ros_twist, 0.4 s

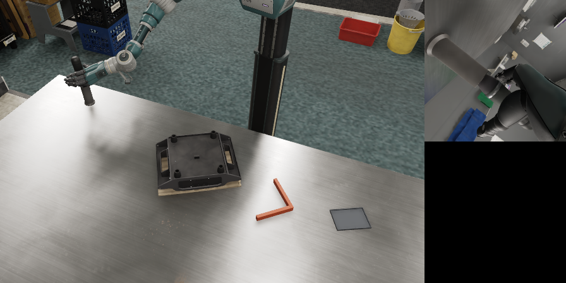R 557 -558 141, 27 -96 -12, 94 29 -17, 96, tips 15 -12 123, 21 102 125, 4 106 125, -12 107 121, -28 102 103. Base. Camera 1189 666 1010, -55 -44 -71, -62 78 1

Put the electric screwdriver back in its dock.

twist: {linear: {x: -0.038, y: 0.164, z: 0.055}, angular: {x: 0.00, y: 0.00, z: 0.00}}
gripper: {position: 0.096}
thumb: {thumb_x: 0.000, thumb_y: 0.000, thumb_z: 0.000}
index: {index_x: 0.000, index_y: 0.000, index_z: 0.000}
middle: {middle_x: 0.000, middle_y: 0.000, middle_z: 0.000}
ring: {ring_x: 0.000, ring_y: 0.000, ring_z: 0.000}
little: {little_x: 0.000, little_y: 0.000, little_z: 0.000}
cmd_vel: {linear: {x: 0.000, y: 0.000}, angular: {z: 0.000}}
